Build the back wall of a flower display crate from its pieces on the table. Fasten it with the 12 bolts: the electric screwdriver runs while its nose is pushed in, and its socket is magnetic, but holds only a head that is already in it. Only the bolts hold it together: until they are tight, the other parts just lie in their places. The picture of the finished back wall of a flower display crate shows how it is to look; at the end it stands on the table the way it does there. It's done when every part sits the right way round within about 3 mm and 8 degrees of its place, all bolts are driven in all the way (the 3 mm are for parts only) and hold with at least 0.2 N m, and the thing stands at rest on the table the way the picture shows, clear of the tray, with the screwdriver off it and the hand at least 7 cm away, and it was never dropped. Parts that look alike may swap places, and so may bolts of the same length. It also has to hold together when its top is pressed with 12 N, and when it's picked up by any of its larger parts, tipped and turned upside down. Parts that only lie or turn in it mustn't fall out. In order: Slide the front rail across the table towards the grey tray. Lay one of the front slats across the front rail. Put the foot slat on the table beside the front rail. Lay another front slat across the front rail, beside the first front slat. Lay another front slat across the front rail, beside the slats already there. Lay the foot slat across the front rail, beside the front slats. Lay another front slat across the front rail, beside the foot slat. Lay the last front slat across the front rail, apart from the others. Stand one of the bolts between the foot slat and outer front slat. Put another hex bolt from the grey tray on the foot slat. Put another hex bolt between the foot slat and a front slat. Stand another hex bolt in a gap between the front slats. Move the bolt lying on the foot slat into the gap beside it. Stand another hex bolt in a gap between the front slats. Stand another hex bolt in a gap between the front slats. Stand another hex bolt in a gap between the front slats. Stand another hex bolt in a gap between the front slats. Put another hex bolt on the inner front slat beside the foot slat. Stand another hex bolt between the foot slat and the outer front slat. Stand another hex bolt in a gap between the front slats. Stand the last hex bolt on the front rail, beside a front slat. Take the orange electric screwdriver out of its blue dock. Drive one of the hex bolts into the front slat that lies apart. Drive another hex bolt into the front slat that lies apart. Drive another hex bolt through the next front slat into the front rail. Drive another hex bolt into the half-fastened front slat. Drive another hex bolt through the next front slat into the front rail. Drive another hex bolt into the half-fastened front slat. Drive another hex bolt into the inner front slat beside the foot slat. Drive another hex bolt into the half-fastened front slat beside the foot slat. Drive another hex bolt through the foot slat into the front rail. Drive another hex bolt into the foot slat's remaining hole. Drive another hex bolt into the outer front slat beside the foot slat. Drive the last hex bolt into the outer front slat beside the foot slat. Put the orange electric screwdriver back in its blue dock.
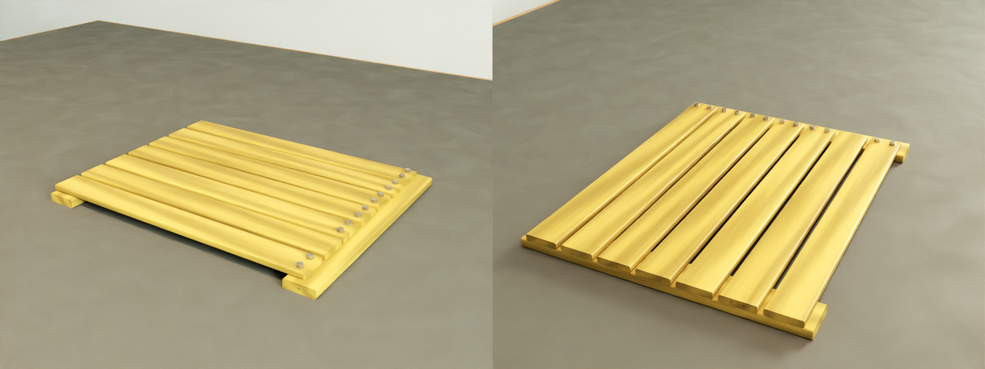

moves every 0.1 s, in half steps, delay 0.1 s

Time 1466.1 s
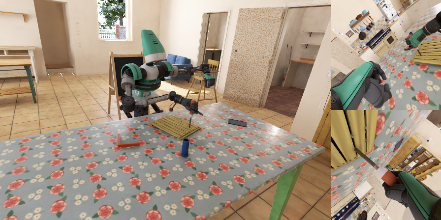C522 R560619550544509411584531545000t533578594i529610621m506534570r491530566l479529565e438618566 L594598632506596474479526594003t518466607i518440608m506457574r490460566l479461559e567584744

R491474488508500490500
R500478482511500492500
R519490475r498513488
R532496475504500499500l499512481
R531500481t500501500
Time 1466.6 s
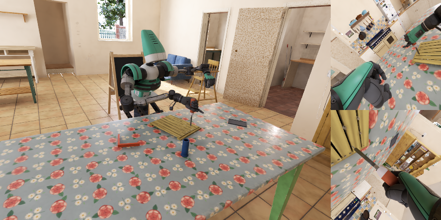C522 R560615546545512412586522547000t532578594i529610621m506534570r491530566l479529565e437617565 L594598631506596474479526594003t518466607i518440608m506457574r490460566l479461559e567584744

R520498490
Rr498513487
Rt501500500
hold
hold
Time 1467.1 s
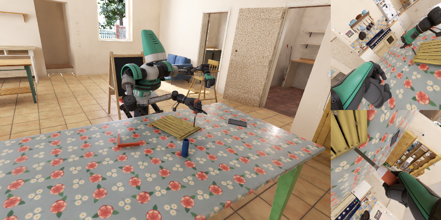C522 R565615543545513412586522547000t532578594i529610621m506534570r491530566l479529565e441616565 L594598631506596474479526594003t518466607i518440608m506457574r490460566l479461559e567584744

R500498500
Rl498512481
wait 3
Rt499501500
hold
Rl499512480
Rm499512488
hold
Rt500500499
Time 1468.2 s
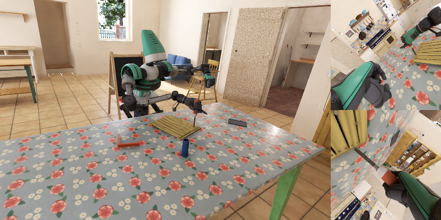C522 R565615543545513412586522547000t532578595i529610621m506534570r491530566l478528565e441616565 L594598631506596475479526594003t518466607i518440608m506457574r490460566l479461559e567584744

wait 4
Rm500511487
Rt501501499l500512480
hold
Rr499513487
hold
hold
hold
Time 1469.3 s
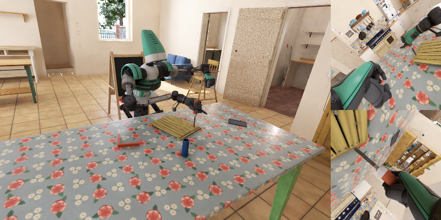C522 R565615543545513412586522547000t533578594i529610621m506534570r491530566l479529565e441616565 L594598631506596475479526594003t518466607i518440608m506457574r490460566l479461559e567584744

Rl499512480
Rt499500500
hold
R502500502
R504502501r498513486
R502504502
R503506504
Rr498513487
R500502502l498512481
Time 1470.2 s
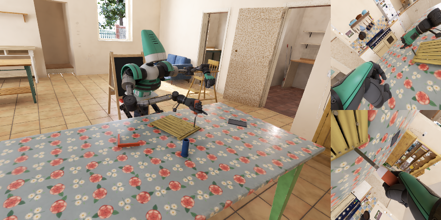C522 R565616543545513412586522547000t532578594i529610621m506534570r491530566l479529565e442617566 L594598631506596475479526594003t518466607i518440608m506457574r490460566l479461559e567584744

R500502500
R500502500
hold
Rt501500500
hold
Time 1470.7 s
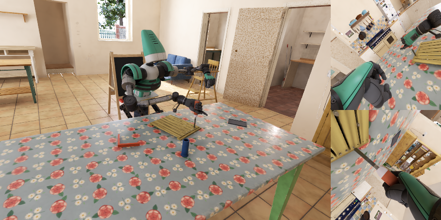C522 R566617543545513412586522547000t532578594i529610621m506534570r491530566l478528565e442617566 L594598631506596475479526594003t518466607i518440608m506457574r490460566l479461559e567584744

hold
Rl499512481
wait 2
Rt499500500
R500500500
R500502500l499512480
R498504500t500501499
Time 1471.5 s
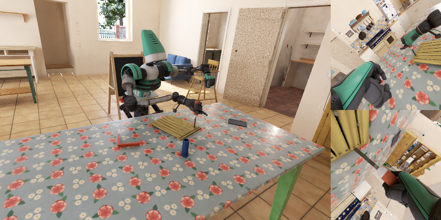C522 R566617543545513412586522547000t533578595i529610621m506534570r491530566l479528565e442617566 L594598631506596475479526594003t518466607i518440608m506457574r490460566l479461559e567584744

R498508500
R500510500
R500512500
R500514500
R500514500
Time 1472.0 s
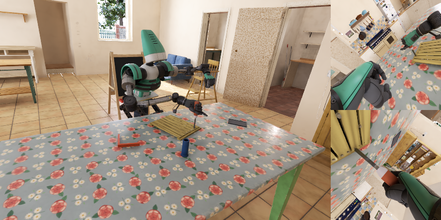C522 R566619543545513412586522547000t533578594i529610621m506534570r491530566l479528565e442618566 L594598632506596474479526594003t518466607i518440608m506457574r490460566l479461559e567584744

Rm499512488
hold
R500510502l500512480
hold
hold
